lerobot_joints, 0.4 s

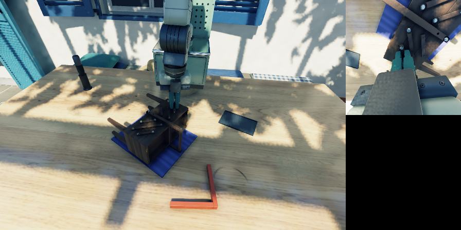R joints -13 33 -8 132 15 16 -20, 350 6 142, 1 0 -100, 20 -98 0, 8. Camera 816 61 502, -74 -9 -66, -14 99 1
{"j1.pos": -12.7, "j2.pos": 32.8, "j3.pos": -7.9, "j4.pos": 131.9, "j5.pos": 15.2, "j6.pos": 15.9, "j7.pos": -20.3, "grip.pos": 8}

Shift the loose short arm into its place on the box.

{"j1.pos": -14.5, "j2.pos": 32.6, "j3.pos": -8.4, "j4.pos": 132.8, "j5.pos": 15.4, "j6.pos": 14.4, "j7.pos": -19.1, "grip.pos": 6}
